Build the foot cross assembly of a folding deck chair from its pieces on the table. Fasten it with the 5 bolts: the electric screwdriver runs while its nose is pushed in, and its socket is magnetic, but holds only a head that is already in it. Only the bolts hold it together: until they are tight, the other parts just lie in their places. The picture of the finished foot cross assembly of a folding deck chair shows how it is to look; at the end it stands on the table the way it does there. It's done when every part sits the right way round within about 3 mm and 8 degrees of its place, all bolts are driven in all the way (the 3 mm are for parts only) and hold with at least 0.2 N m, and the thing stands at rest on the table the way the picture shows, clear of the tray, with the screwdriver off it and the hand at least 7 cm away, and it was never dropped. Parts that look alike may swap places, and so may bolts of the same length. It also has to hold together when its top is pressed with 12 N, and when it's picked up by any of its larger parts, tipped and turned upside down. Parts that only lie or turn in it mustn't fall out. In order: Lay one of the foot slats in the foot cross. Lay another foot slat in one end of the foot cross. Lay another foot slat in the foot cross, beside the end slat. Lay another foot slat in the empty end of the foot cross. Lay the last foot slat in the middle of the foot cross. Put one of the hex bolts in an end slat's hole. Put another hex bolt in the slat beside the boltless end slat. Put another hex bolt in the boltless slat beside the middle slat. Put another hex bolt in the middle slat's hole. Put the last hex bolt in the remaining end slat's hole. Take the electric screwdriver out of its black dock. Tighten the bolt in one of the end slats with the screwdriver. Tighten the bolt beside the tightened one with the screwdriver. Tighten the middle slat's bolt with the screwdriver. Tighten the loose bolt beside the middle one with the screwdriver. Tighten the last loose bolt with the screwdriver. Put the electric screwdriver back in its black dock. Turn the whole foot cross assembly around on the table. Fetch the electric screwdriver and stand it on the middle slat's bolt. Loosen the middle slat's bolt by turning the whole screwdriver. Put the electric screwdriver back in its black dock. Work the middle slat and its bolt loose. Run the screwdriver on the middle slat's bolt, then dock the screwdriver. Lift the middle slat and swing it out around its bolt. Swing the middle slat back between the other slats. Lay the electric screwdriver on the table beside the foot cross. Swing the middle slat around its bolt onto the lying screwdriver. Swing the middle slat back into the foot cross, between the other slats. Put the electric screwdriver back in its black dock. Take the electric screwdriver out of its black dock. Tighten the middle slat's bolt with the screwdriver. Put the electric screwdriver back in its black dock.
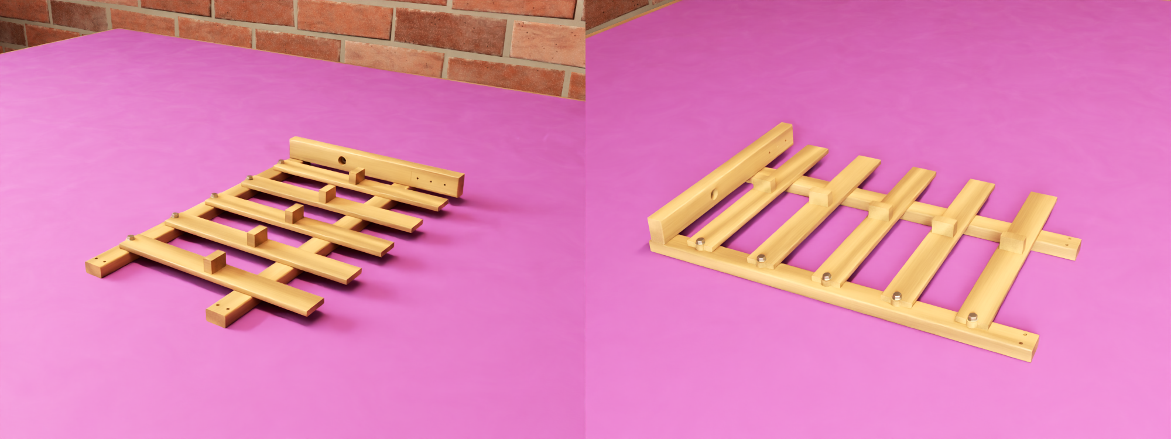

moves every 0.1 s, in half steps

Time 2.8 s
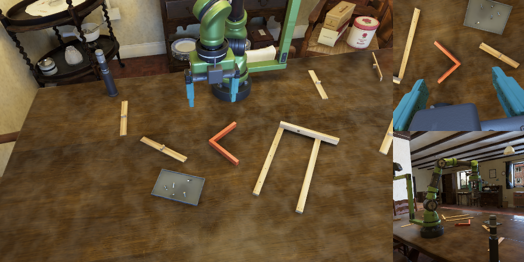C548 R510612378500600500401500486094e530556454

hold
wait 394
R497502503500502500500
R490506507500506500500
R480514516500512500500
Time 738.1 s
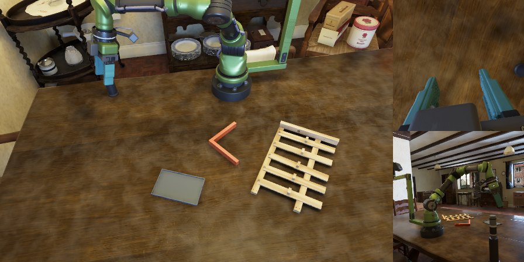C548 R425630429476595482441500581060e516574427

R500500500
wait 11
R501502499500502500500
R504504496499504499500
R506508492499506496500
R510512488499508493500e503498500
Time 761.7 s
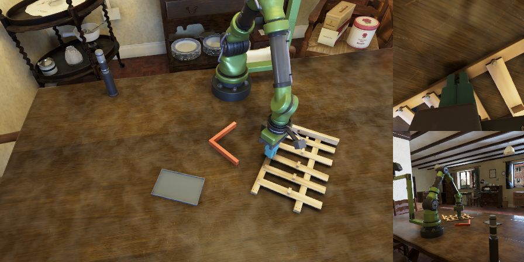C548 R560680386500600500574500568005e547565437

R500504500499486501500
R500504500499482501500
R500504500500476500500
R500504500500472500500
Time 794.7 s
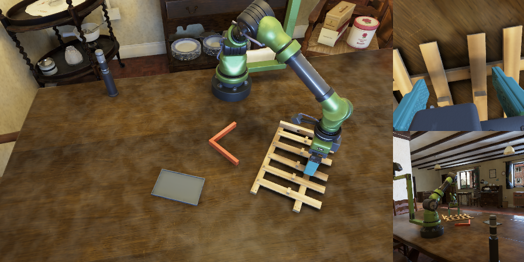C548 R591678376499600501453500412094e540580419

R501508499
hold
R500500500
hold
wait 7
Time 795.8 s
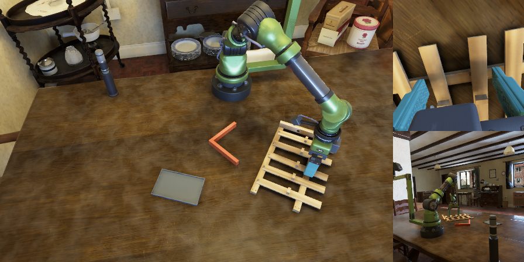C548 R591679376500600500453500411094e540580418

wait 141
R499502501
hold
R497504500
R497508500
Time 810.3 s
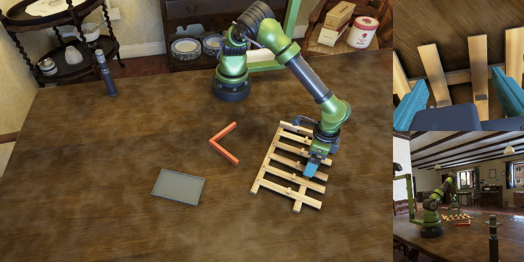C548 R591680377500600500453500412094e540580418

R499510501
R501508501
R503506500
hold
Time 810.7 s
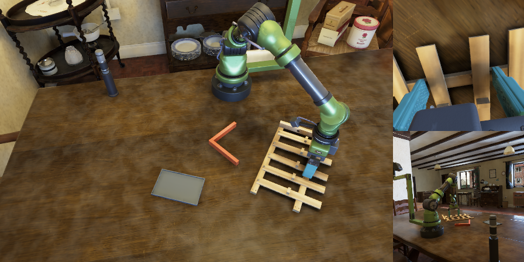C548 R591681377500600500453500412094e540581418

hold
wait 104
R500502500500502500460
R500502500500502500460
R500500500500500500460
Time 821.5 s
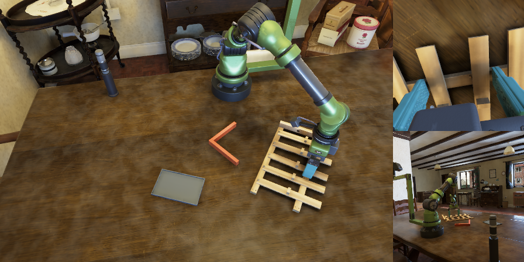C548 R591681377500600500453500412091e540581418

R500500500500500500460
R499502501500500500460
R499502501500500500460
R499502501500500500460
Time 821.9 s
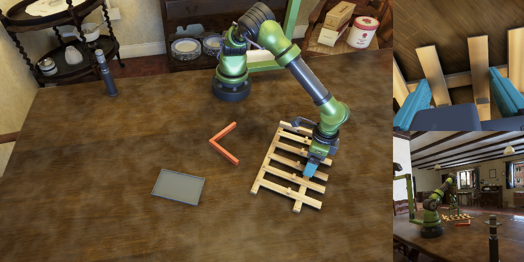C548 R591681377500600500453500412084e540581418

hold
hold
hold
hold
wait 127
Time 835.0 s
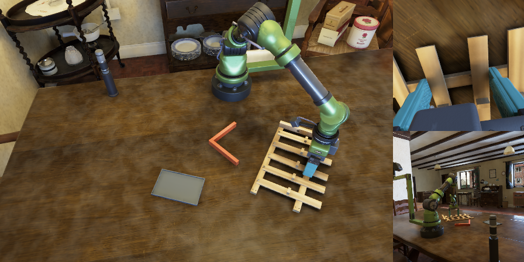C548 R591681377500600500453500412084e540581418

hold
hold
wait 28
R500500503
R500502503499500501500
